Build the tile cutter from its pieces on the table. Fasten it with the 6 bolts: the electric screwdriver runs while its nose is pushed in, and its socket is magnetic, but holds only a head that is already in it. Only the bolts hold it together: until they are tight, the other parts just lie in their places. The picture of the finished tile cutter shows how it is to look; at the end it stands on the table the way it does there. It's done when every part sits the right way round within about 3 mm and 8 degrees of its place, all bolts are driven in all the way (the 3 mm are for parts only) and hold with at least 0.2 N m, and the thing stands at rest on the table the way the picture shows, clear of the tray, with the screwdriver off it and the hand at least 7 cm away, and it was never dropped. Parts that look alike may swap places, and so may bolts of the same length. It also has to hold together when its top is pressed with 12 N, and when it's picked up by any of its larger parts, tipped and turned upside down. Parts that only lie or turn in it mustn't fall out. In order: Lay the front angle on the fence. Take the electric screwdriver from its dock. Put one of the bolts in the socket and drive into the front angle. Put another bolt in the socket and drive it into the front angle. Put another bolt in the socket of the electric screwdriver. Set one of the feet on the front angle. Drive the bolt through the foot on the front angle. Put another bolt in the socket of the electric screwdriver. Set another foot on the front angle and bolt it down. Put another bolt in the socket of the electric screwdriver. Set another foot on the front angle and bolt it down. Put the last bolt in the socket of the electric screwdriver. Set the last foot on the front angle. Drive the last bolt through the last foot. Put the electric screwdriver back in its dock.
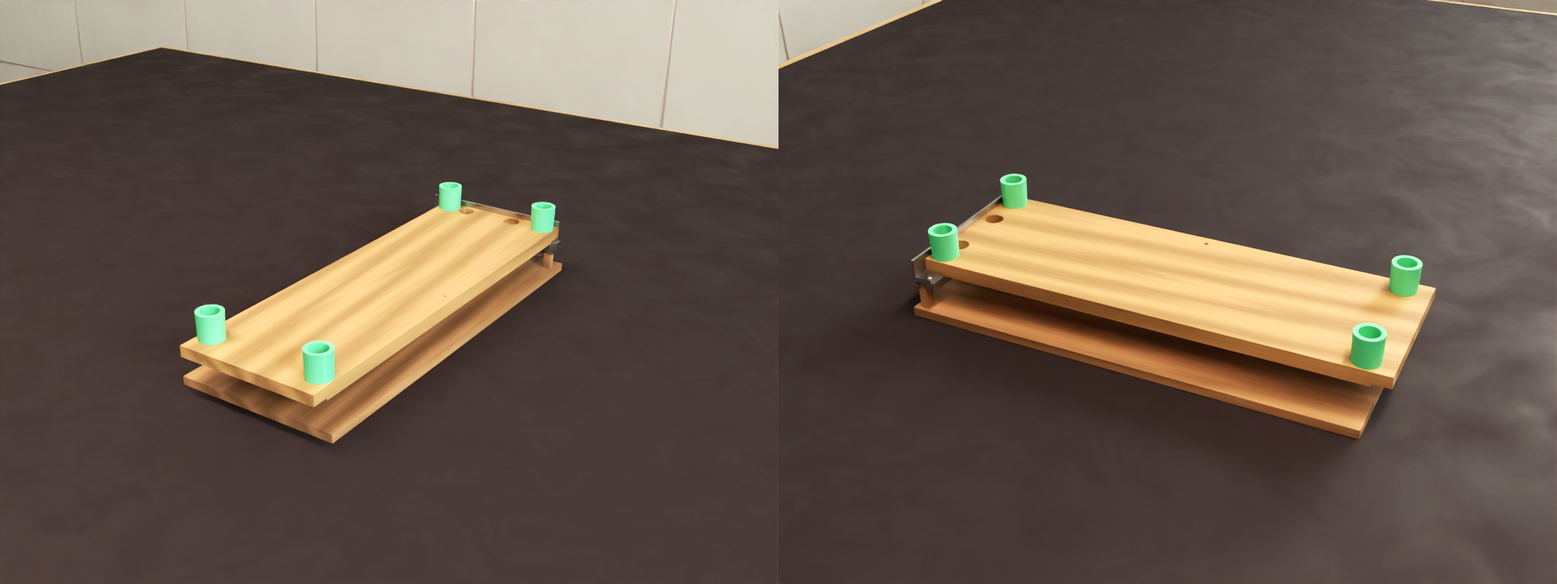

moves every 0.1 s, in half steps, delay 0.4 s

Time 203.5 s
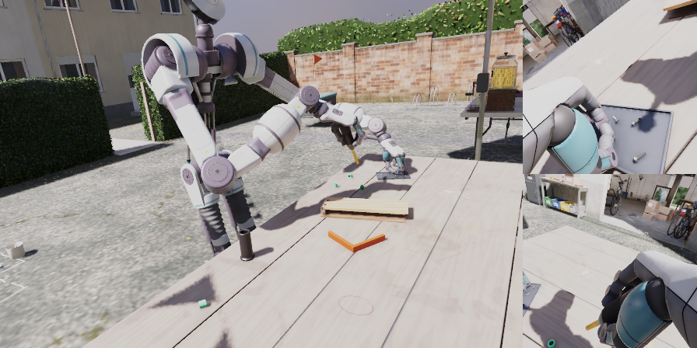C518 R581583588524593529588492453025t521535653i533580654m508582653e453588535 L648645654499600493447505585000t524448633i528435636m509445584e550556742

L500506500
L500506500i500503498
L500506500
L500506500
L500500500
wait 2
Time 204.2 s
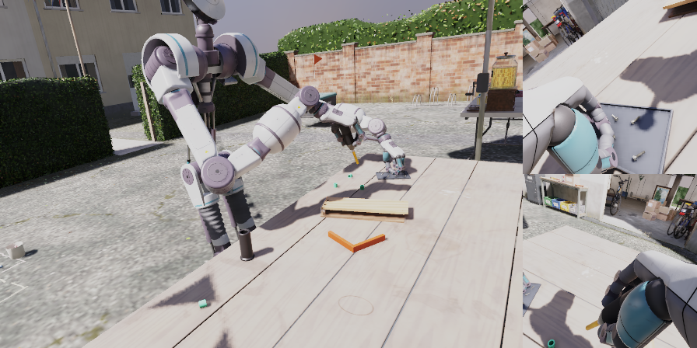C518 R581583588524593529588492453025t521535653i533580654m508582653e453588535 L648646654499600493447505584000t524448633i528436636m509445584e550556741

hold
hold
hold
hold
Lt500498499i500501499
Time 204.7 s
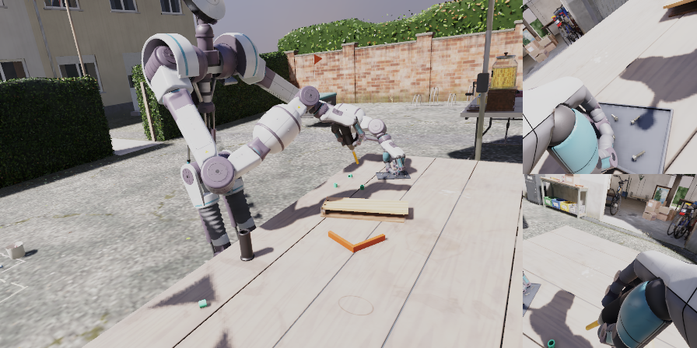C518 R581583588524593529588492453025t521535653i533580654m508582653e453588535 L648646654499600493447505584000t524448633i528436635m509445584e550557741

L498500499502500501500t500501500i500499500
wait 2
Lt500503500i499497500m500500502
Lt500505500i499495500m500500503
Lt501508501i499492500m500501504
Lm500501504
Lm500501504
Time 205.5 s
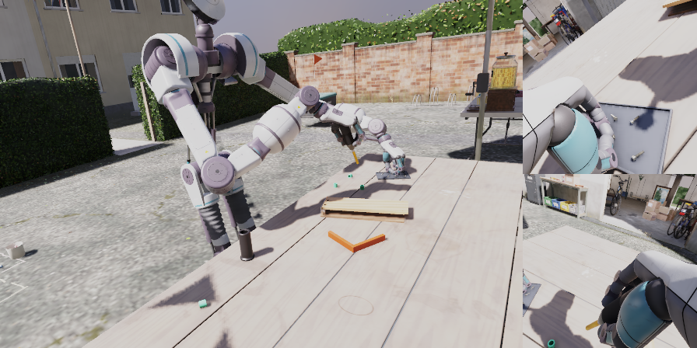C518 R581583588524593529588492453025t521535653i533580654m508582653e453588535 L648646654499600494447504585000t523449633i528435635m509445584e550556741

Lt500501500i500501500m499500504
Lt500503500i500499500m499499503
hold
Li500498500m500499501
Lm500500501
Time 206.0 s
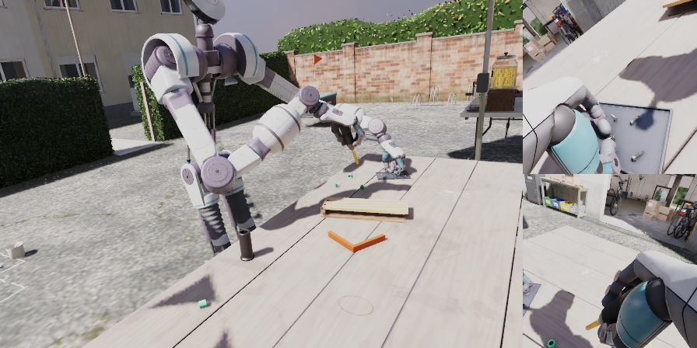C518 R581583588524593529588492453025t521535653i533580654m508582653e453588535 L648646654499600494447504585000t524456633i527426635m509447590e550556741

L503490503
L507476506
L511468507
L510468509t500499500
L509478506
hold
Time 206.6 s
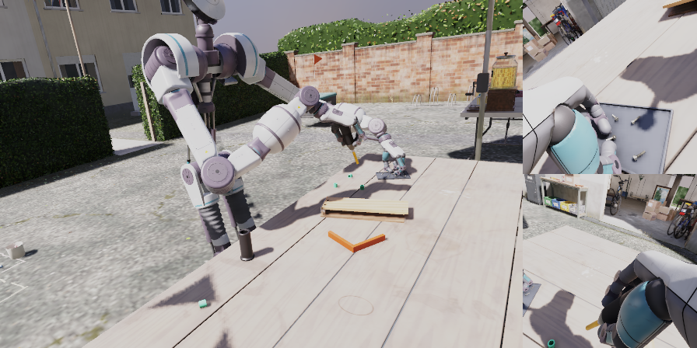C518 R581583588524593529588492453025t521535653i533580654m508582653e453588535 L648645654499600494447504585003t524459633i527425635m508446593e550556741

L500500500
hold
hold
hold
hold
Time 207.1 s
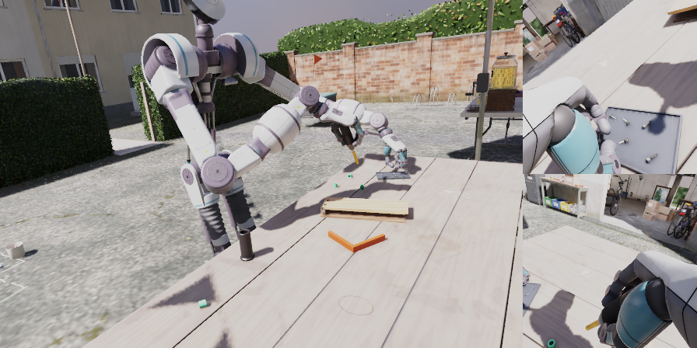C518 R581583588524593529588492453025t521535653i533580654m508582653e453588535 L650639656499600494447504585002t524458633i527425635m508446593e551553743

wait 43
L497508495500502500500
L497520489500508500500
L495528486500512500500
L496528491500508500500
L497520495500504500500
hold
hold
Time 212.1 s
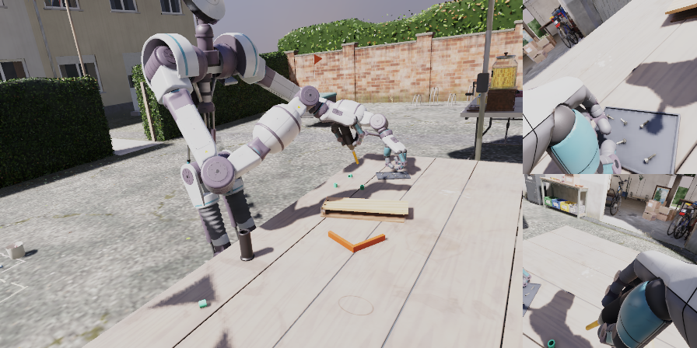C518 R580583588524593529588492453025t521535653i533580654m508582653e453588535 L650641654499600494449504586002t524458633i527425635m508446593e551555741

hold
hold
hold
L500500500
L500502500
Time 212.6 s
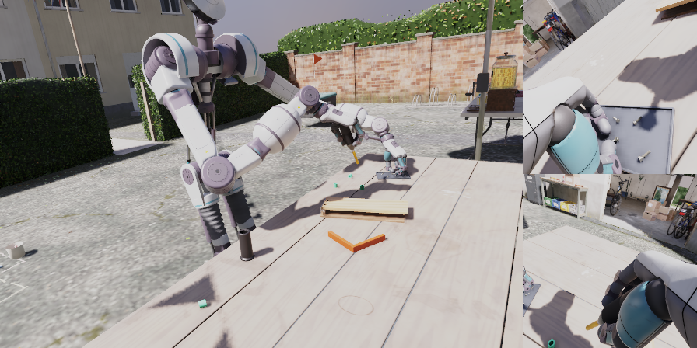C518 R581582588524593529588492453025t521535653i533580654m508582653e454588535 L649645653499600494453504588002t524458633i527425635m508446593e551558738

hold
L498502499t500499500i500502500
Li500501500
Lt500498499i500502499m500500499
L500500500t500496498i500504498m500500496
Lt500495498i501505498
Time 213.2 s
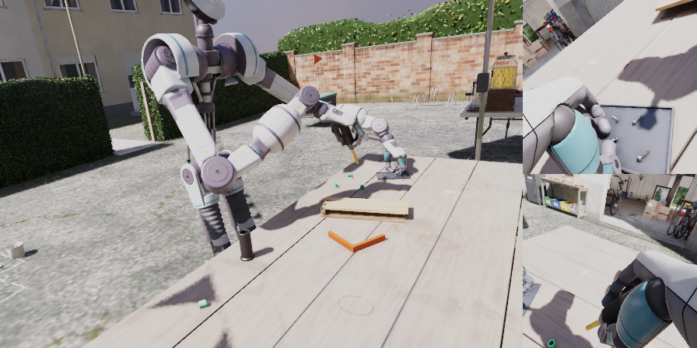C518 R581583588524593529588492453025t521535653i533580654m508582653e453588535 L649646653499600494453504588002t524458633i527426635m508446593e551558738

Lm500500496
L500500500t500497499i500503499m500500496
L500502500t500498500m500500496
Lt500498500i500502500m500500496
L500502500t500502502i500497502m500500507
L500502500t500502502i500498502
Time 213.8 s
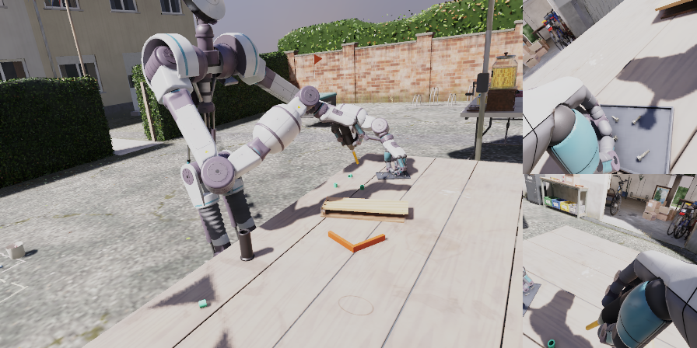C518 R581583588524593529588492453025t521535653i533580654m508582653e453588535 L649646653498600494453504588000t524453631i528431634m508446588e551558738

L500504500t500498502i500502502
Lt500497501
Lt500496501i500504501
Lt500498499i500501499m500500499
Lt500496498i500504498m500500497
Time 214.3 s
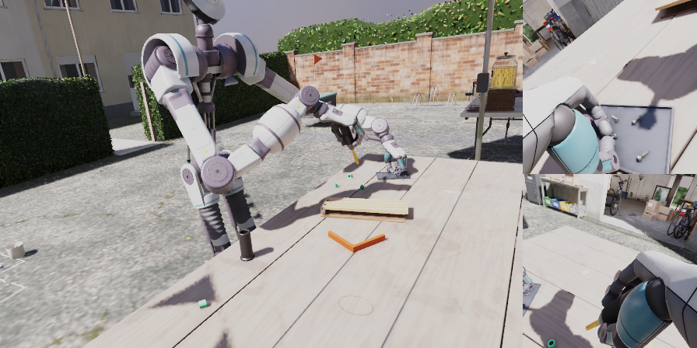C518 R581583588524593529588492453025t521535653i533580654m508582653e453588535 L649646653499600494453504588000t524452632i528430635m508446592e551558738

L498504501t501495497i501505497m500501496
Lm500500496
Lt500498499i500503499m500500496
Lm500500496
Lm500500496
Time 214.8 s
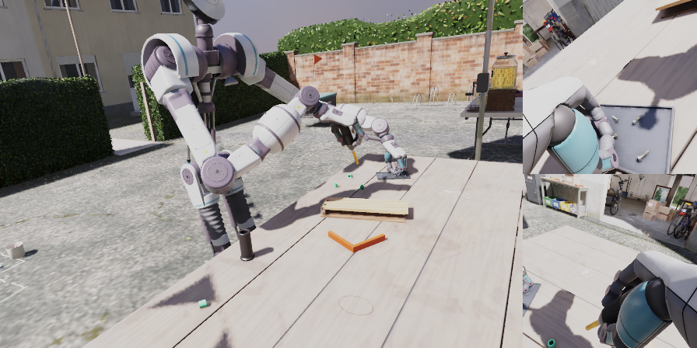C518 R580583588524593529588492453025t521535653i533580654m508582653e453588535 L649646653498600494453504588000t524450633i528433635m508446591e551558738

Le471550478
Lm500499498
hold
Rt502527491
hold
